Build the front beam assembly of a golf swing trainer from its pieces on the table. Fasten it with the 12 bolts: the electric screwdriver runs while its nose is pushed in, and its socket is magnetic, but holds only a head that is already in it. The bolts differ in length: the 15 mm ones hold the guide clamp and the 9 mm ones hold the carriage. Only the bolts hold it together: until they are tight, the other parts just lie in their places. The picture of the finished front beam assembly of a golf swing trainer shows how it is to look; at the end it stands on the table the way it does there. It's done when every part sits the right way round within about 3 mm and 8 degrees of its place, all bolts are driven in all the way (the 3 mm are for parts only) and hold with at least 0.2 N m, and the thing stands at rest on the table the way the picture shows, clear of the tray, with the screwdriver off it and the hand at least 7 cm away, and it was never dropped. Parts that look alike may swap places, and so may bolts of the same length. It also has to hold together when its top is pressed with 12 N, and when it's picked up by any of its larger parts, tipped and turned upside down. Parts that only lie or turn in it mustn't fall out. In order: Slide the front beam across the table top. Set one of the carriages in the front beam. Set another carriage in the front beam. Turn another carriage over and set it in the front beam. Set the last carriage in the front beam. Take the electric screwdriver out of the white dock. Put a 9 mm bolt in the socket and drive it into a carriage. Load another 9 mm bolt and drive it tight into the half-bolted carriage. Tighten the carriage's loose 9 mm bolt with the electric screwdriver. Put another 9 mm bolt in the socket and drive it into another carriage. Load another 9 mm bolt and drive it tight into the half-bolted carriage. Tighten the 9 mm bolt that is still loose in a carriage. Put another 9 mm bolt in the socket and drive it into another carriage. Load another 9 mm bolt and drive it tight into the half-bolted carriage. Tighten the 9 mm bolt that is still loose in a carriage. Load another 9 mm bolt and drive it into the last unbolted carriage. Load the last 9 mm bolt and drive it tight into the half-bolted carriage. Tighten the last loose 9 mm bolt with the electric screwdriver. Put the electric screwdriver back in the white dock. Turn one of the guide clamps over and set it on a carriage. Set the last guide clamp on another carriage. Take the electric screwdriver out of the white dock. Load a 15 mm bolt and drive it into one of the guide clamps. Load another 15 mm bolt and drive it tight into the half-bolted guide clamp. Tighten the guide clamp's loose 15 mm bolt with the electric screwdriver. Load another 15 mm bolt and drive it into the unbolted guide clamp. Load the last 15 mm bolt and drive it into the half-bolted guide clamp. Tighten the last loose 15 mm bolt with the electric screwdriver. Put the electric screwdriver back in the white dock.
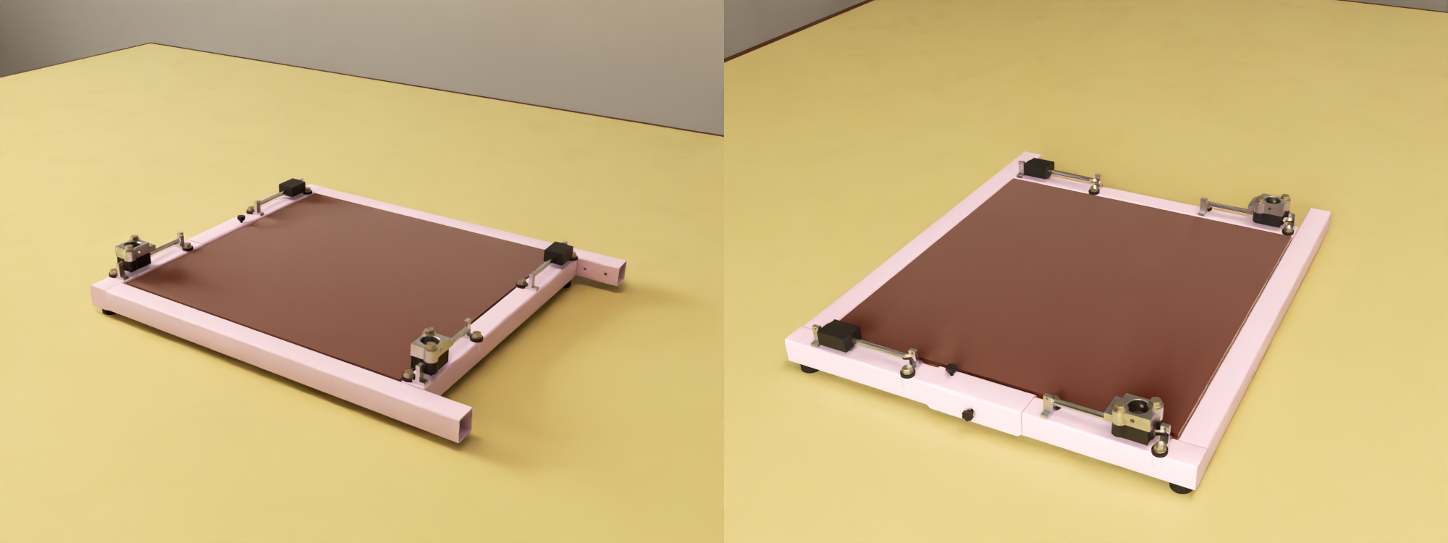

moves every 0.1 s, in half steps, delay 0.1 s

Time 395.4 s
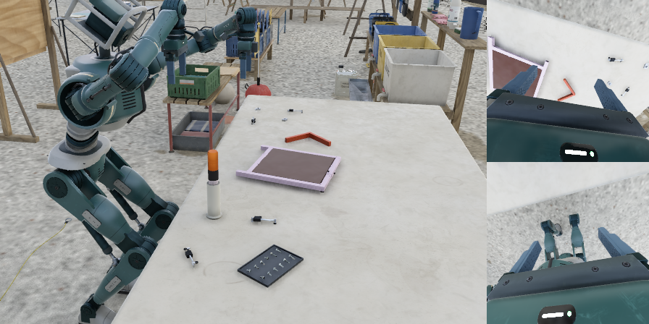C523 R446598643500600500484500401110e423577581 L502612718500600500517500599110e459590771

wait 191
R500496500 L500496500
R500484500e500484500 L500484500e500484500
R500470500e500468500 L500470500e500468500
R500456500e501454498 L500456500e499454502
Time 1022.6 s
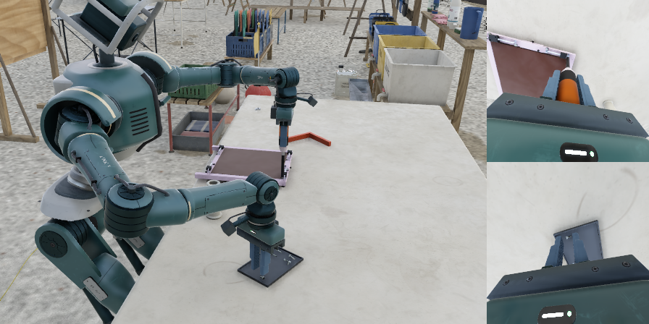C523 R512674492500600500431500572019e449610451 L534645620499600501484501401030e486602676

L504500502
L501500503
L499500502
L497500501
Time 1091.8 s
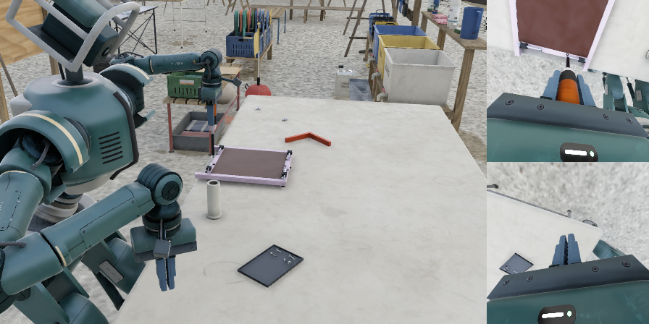C523 R466646440500600500407500463003e410607393 L474637647499600500483500401030e401593657

hold
hold
hold
hold
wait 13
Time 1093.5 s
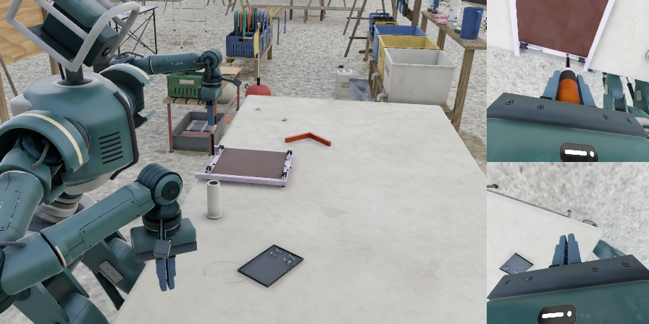C523 R466646440500600500407500463003e410607393 L474637647499600500483500401030e401593657

hold
hold
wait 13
L500500500
L500504500501500498500
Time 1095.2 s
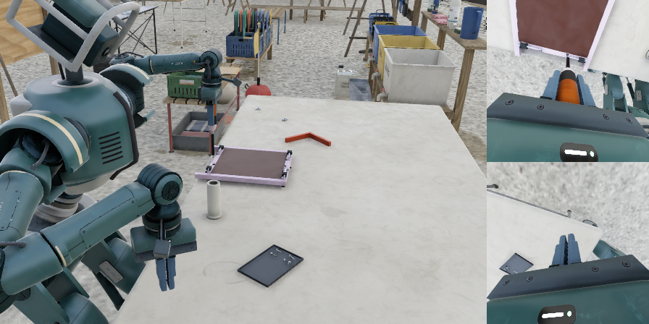C523 R466646440500600500407500463003e410607393 L474637647499600500483500401030e401593657

L500510500
L500516500
L499518502
L499518502
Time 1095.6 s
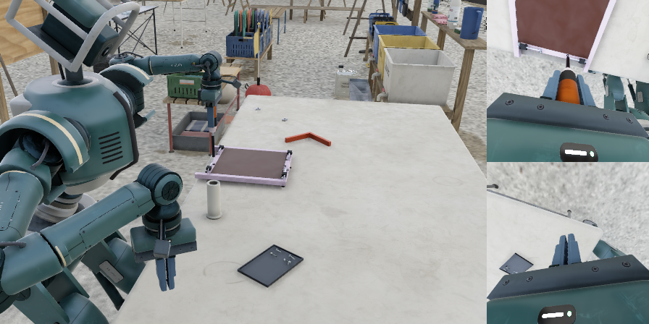C523 R466646440500600500407500463003e410607393 L474640647500600501483500401030e400593657

L499514502
L499508502
L500502500
L500500500
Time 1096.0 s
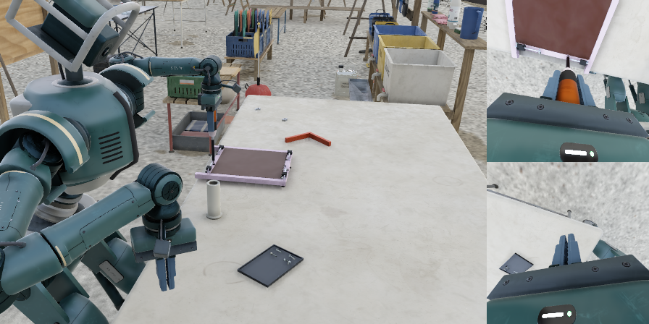C523 R466646440500600500407500463003e410607393 L474643647500600500483500401030e400593657

hold
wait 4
L501502498
hold
hold
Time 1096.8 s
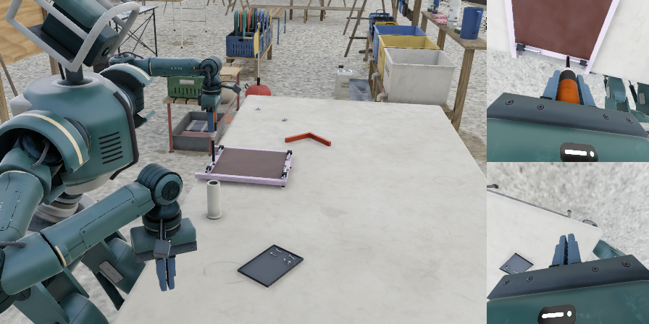C523 R466646440500600500407500463003e410607393 L474643647500600500483500401030e400593657

L500500500
hold
L500500500
L500500500
hold
